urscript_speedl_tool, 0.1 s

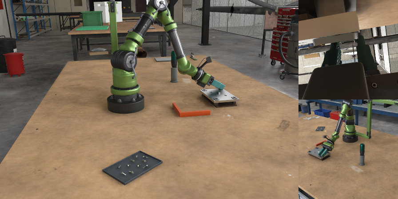R 349 389 1364, 86 49 16, -19 1 98, 29. Camera 1199, -1 32 95, 100 2 0

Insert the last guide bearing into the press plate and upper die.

speedl(in_tool([0.000, 0.000, 0.000, 0.00, 0.00, 0.00]), a=5)
rq_move(136)
